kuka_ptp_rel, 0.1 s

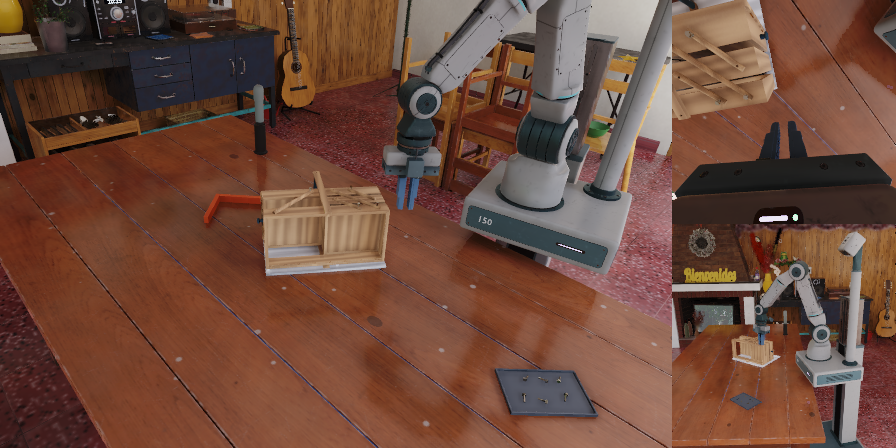R joints 6 14 -29 128 14 39 -83, 386 -193 190, 4 2 -100, -61 79 -2, 11. Torso joints 505. Base. Camera 1234 162 679, -73 -45 -52, -55 83 4

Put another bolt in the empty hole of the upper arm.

PTP_REL {A1 -5.79, A2 1.57, A3 -1.56, A4 -0.24, A5 -2.30, A6 0.20, A7 3.78}
